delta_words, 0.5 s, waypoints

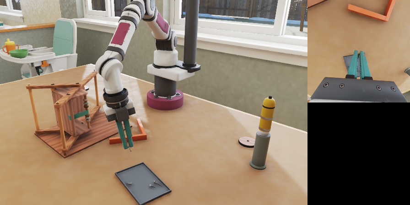R -80 436 691, 16 99 3, 92 -16 35, 6. Camera 1261, 0 40 92, 100 0 0

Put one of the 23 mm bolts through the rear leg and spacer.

R left 33 up 51 away 65 tipaway 10 cw 44 tipright 17 close 6
